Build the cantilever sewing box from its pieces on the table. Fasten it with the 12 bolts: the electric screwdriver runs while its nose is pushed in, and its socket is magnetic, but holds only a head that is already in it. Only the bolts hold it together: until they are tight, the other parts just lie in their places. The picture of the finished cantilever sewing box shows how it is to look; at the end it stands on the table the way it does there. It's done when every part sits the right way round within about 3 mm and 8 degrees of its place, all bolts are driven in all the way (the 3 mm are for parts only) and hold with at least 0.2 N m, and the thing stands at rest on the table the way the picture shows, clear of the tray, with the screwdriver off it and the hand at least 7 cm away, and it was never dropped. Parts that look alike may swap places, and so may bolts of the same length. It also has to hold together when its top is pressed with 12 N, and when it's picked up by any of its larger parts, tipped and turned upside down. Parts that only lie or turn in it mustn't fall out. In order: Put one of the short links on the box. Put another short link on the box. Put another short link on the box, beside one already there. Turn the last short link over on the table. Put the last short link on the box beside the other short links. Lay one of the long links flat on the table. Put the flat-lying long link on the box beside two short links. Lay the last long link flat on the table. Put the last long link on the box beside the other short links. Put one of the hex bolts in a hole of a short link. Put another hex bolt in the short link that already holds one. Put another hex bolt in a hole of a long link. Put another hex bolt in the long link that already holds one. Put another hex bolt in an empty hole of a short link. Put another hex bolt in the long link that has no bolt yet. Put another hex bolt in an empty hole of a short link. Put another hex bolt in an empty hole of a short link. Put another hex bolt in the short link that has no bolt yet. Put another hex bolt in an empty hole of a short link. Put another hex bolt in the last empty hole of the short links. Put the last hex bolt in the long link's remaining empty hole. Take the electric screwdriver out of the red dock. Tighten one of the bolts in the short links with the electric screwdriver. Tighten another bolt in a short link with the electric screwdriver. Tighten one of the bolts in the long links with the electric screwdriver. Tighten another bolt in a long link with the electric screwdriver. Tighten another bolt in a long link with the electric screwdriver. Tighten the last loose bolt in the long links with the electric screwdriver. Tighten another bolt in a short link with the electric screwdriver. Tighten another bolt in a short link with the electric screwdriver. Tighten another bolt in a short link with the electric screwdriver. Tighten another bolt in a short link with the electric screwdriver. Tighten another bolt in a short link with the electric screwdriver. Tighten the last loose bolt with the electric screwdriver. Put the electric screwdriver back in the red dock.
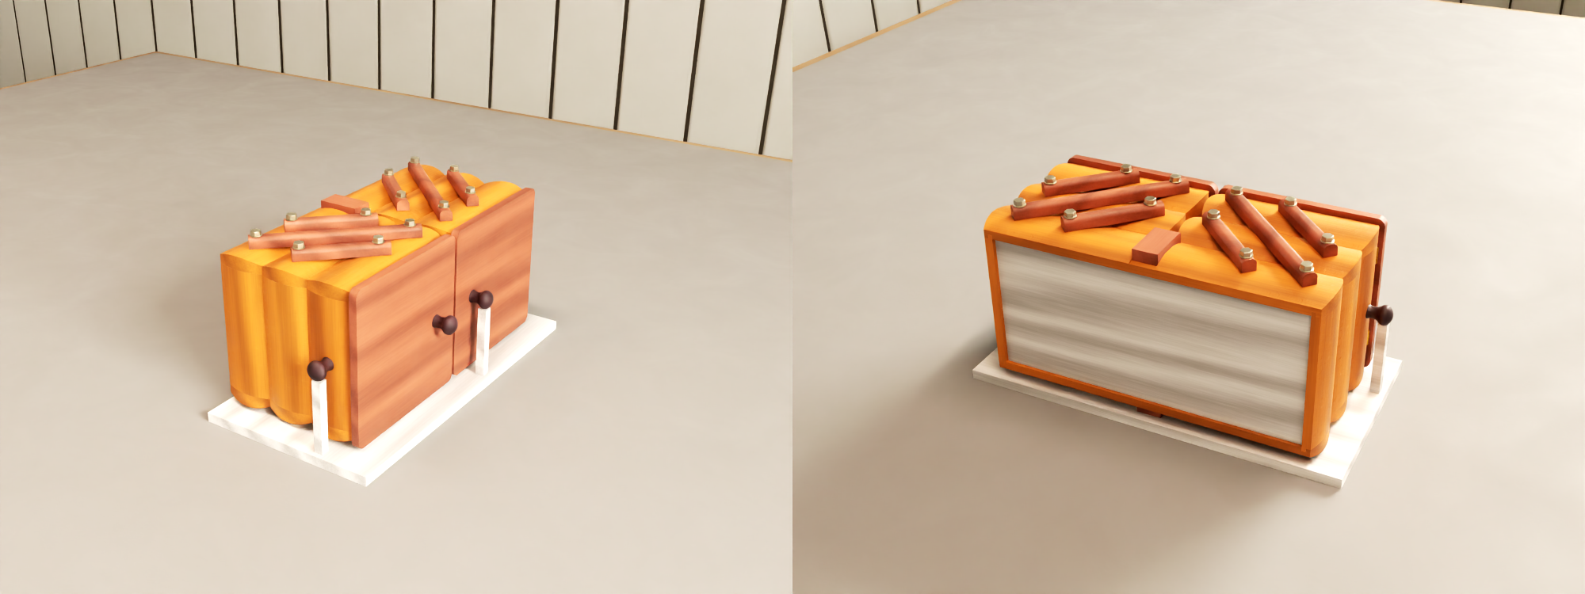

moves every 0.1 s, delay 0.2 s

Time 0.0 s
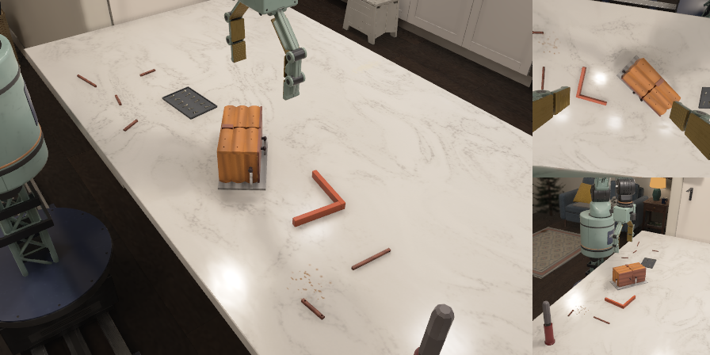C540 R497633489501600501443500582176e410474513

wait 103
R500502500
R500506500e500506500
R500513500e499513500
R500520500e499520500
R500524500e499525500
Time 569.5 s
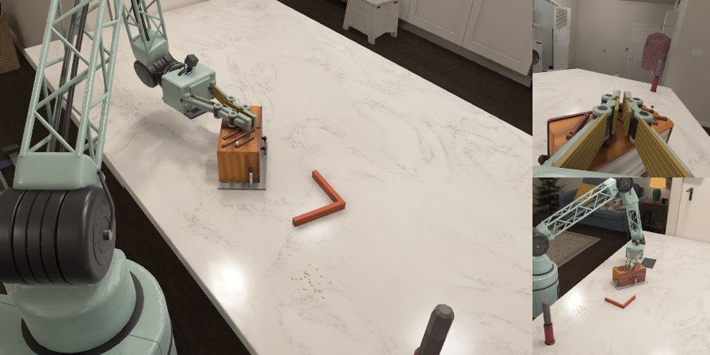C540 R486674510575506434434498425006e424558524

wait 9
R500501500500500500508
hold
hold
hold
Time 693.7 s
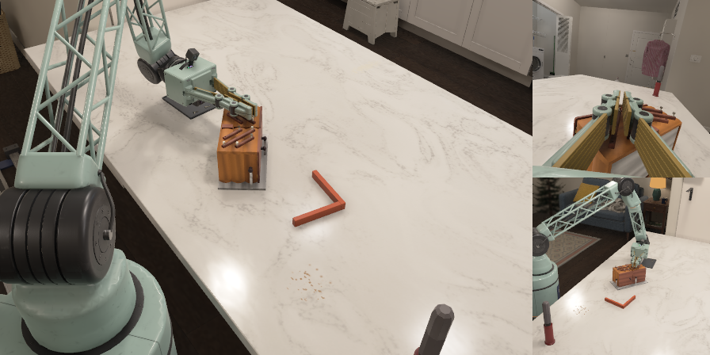C540 R486672519575501434434499425006e424563526

hold
hold
hold
hold
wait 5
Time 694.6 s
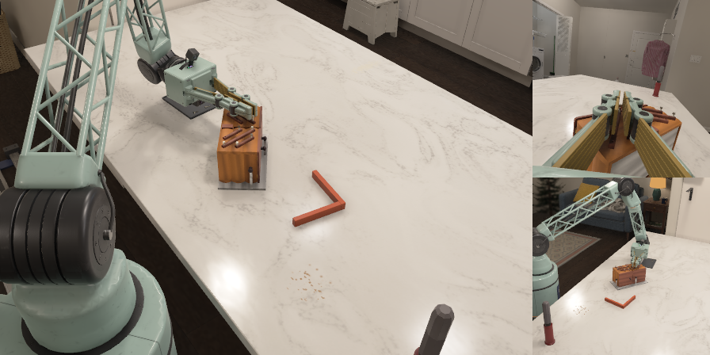C540 R486672519575501434434499425006e424563527

hold
hold
hold
R500501500
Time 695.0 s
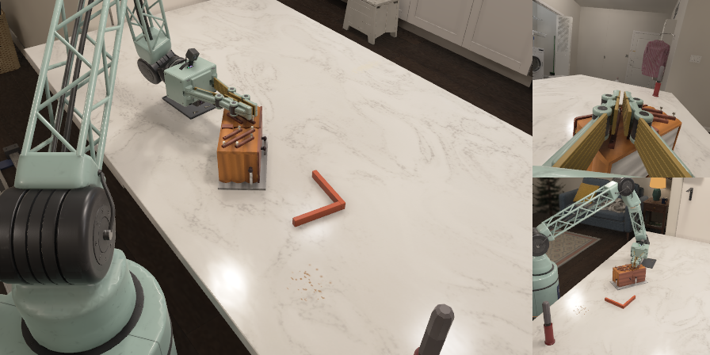C540 R486672519575501434434499425006e424563527

R500502500
R500502500
R500502500
R500502500
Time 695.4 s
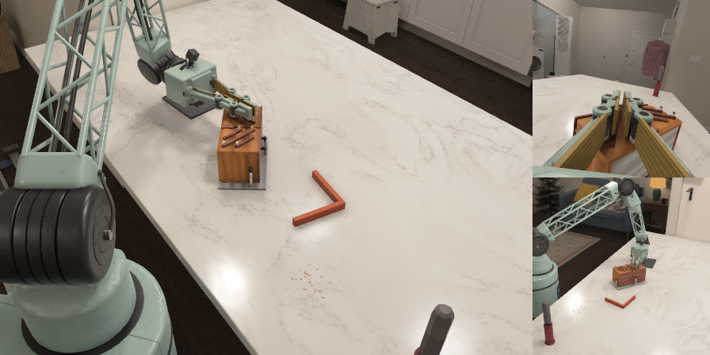C540 R486673519575501434434499425006e424563527

R500502500
R500502500
R500502500
hold
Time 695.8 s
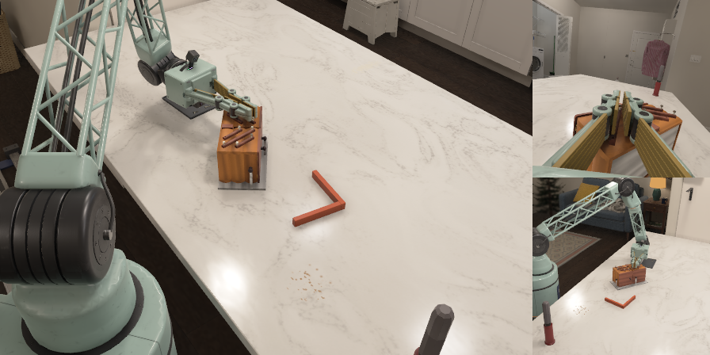C540 R486673519575501434434499425006e424564527

R500501500
hold
hold
hold
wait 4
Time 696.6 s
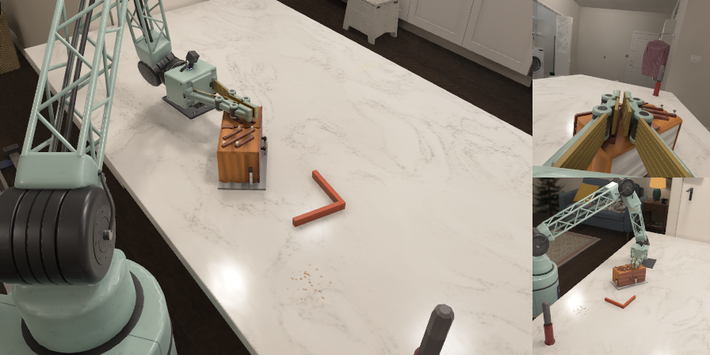C540 R486674519575501434434499425006e424565527

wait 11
R500500500
R500499500
R500497500
R500497500
R500498500
R500499500
hold
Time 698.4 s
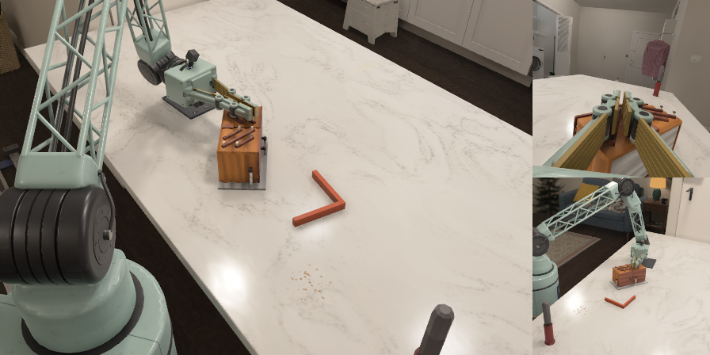C540 R486673519575501434434499425006e424564527

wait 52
R500501500
R500502500
R500502500
R500502500
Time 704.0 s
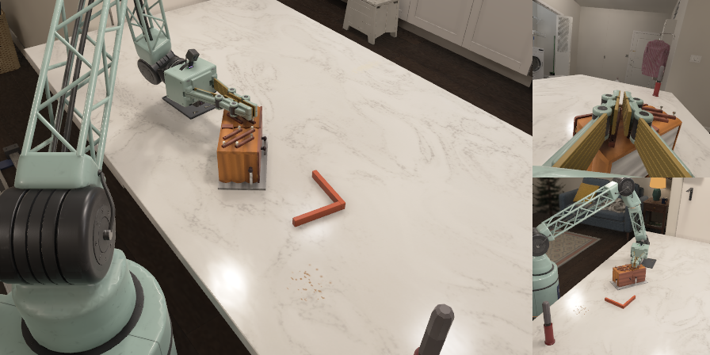C540 R486673519575501434434499425006e424564527

R500502500
R500502500
hold
R500501500
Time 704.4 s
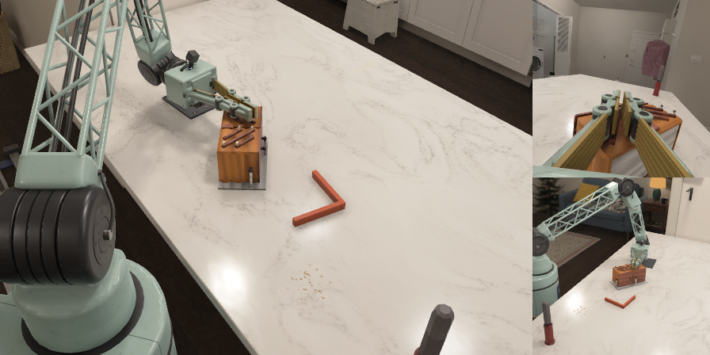C540 R486674519575501434434499425006e424565527

hold
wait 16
R500500500
R500499500
R500498500
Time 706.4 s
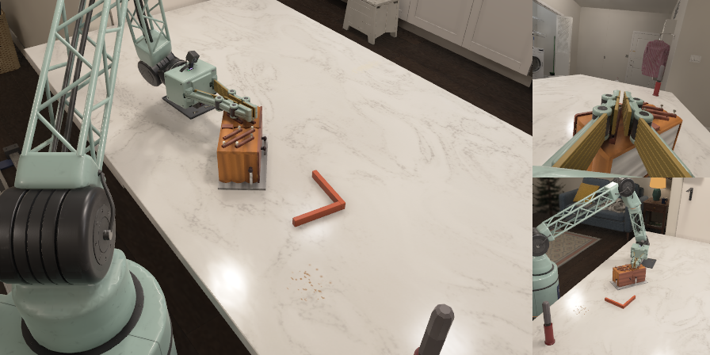C540 R486674519575501434434499425006e424565527

R500497500
R500497500
R500498500
hold
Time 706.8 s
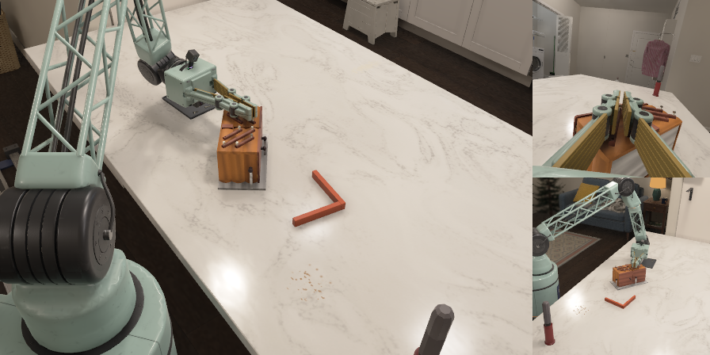C540 R486673519575501434434499425006e424564527

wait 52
R501500499
hold
hold
hold
